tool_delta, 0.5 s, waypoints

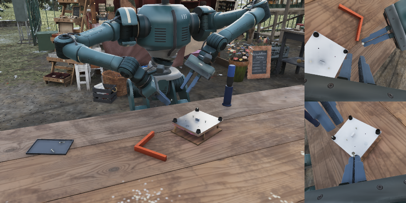R 58 403 907, 68 71 19, 9 17 -98, 2. L 135 356 932, -54 82 -20, -79 -40 46, 16. Base. Camera 557, 0 41 91, 100 0 0

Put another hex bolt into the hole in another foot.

R528494521507506469498 L500500500500499501500 B500500500
